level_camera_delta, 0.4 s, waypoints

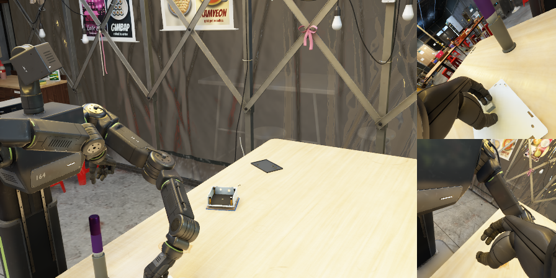R -371 531 1274, -28 96 10, 37 1 93, 21, tips 12 22 104, 20 56 105, 5 56 105, -9 34 55, -18 33 50. L -191 821 1110, 0 100 0, 88 0 48, 24, tips 13 -21 105, 20 -57 105, 5 -58 105, -8 -33 55, -18 -33 50. Base. Camera 837, -1 31 95, 100 5 0

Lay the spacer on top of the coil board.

R500500500500500500501t500500500i500500500m500500500r500501500l500500500 L500501500500500500488t500494500i500508500m500507500r500500500l500500500
